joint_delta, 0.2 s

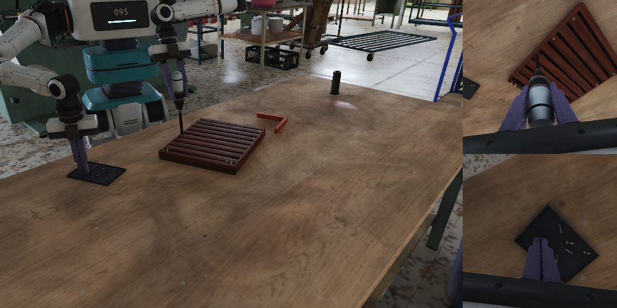R joints 66 43 -77 84 -106 84 -126, 512 -262 19, 0 0 -100, 25 97 0, 2. L joints 100 29 -96 115 -103 85 -93, 461 81 183, 34 2 -94, -1 100 2, 37. Torso joints 339. Base. Camera 1524 -322 559, -77 44 -47, 49 87 0

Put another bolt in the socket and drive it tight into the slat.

R503510515513521504515498 L507467494489499522514463 B500500500
